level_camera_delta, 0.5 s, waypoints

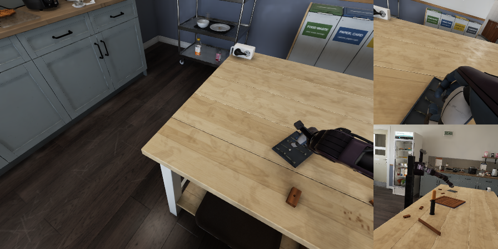R 365 489 379, -26 90 35, 77 -2 63, 5, tips 14 27 90, 15 52 92, 6 37 63, -8 34 55, -18 33 50. Base. Head 16 47. Camera 1300, 0 73 68, 100 0 0

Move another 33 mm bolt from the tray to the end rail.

R495551506500499500501t500501500i500500500m500500499r500500499l500500500 B500500500
